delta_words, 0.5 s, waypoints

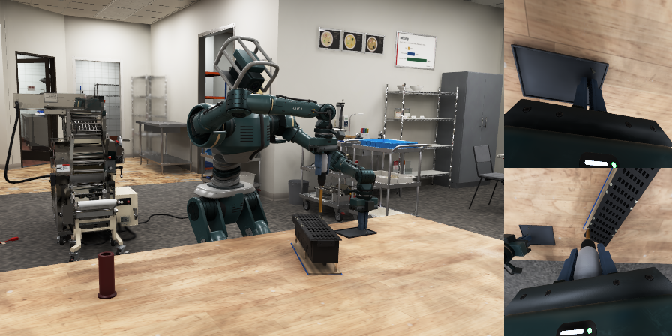R 253 230 1575, -1 100 0, -71 -1 -71, 35. L 460 485 1780, 0 100 -1, 88 0 47, 6. Base. Camera 502, 0 14 99, 100 -2 0

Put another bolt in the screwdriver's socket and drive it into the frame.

R up 1 tipaway 0 close 35 L down 2 tipaway 1 open 5 B500500500
